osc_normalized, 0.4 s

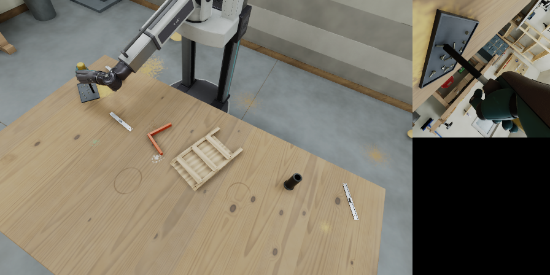R 611 -333 118, -53 -84 -9, 84 -51 -15, 0, tips 36 65 102, 19 31 74, 5 28 74, -8 26 68, -20 27 68. Base. Camera 1124 621 943, -50 -21 -84, -49 87 7

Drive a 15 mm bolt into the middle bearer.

[0.014, -0.006, 0.000, -0.008, 0.008, 0.083, 1.00, 0.000, 0.000, 0.000, 0.000, 0.009, -0.005, 0.000, 0.000, 0.000, 0.000, 0.005, 0.006, -0.004, -0.005, 0.006, 0.000, 0.000, 0.000]
